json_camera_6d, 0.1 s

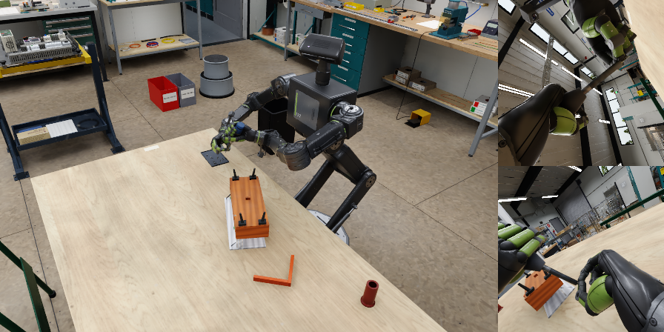R -110 -67 1835, 44 71 -56, -85 12 -52, 0, tips 16 42 106, 20 50 108, 7 44 65, -10 42 58, -22 41 53. L -107 -125 1721, -80 27 -54, 56 67 -49, 0, tips 16 -43 124, 17 -53 123, 6 -42 80, -10 -38 76, -23 -36 74. Base. Camera 1103, 2 -83 -56
{"right": {"position": [-0.110, -0.067, 1.835], "rotation": [0.299, -0.698, -0.651, -0.848, 0.118, -0.516], "gripper": 0.000, "thumb": [0.016, 0.042, 0.106], "index": [0.020, 0.050, 0.108], "middle": [0.007, 0.044, 0.065], "ring": [-0.010, 0.042, 0.058], "little": [-0.022, 0.041, 0.053]}, "left": {"position": [-0.107, -0.125, 1.721], "rotation": [-0.236, 0.689, 0.686, 0.555, 0.674, -0.486], "gripper": 0.000, "thumb": [0.016, -0.043, 0.124], "index": [0.017, -0.053, 0.123], "middle": [0.006, -0.042, 0.080], "ring": [-0.010, -0.038, 0.076], "little": [-0.023, -0.036, 0.074]}, "base": [0.000, 0.000, 0.000]}

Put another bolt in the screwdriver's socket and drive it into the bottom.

{"right": {"position": [-0.113, -0.069, 1.841], "rotation": [0.299, -0.697, -0.652, -0.848, 0.119, -0.516], "gripper": 0.000, "thumb": [0.018, 0.036, 0.106], "index": [0.019, 0.058, 0.108], "middle": [0.007, 0.044, 0.071], "ring": [-0.010, 0.041, 0.065], "little": [-0.022, 0.040, 0.056]}, "left": {"position": [-0.103, -0.131, 1.715], "rotation": [-0.238, 0.678, 0.696, 0.556, 0.683, -0.474], "gripper": 0.000, "thumb": [0.017, -0.056, 0.119], "index": [0.019, -0.041, 0.118], "middle": [0.006, -0.043, 0.074], "ring": [-0.010, -0.041, 0.066], "little": [-0.021, -0.039, 0.060]}, "base": [0.000, 0.000, 0.000]}
